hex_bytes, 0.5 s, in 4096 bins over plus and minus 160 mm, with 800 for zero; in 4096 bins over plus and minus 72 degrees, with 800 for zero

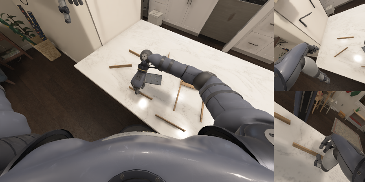R 27 547 291, 10 99 -9, -56 -2 -83, 9, tips 17 30 107, 18 65 108, 6 43 74, -10 40 66, -21 39 59. L -197 131 358, 0 100 0, 3 0 -100, 96, tips 15 12 123, 21 -106 124, 4 -106 125, -13 -107 122, -28 -104 102. Base. Camera 594, 0 89 47, 100 0 0

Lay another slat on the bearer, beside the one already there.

7ED8008008217FF7C7E72800800800800800800800800800800800800800800800800800800800800800000800800800800800800800800800800800800800800800800800800
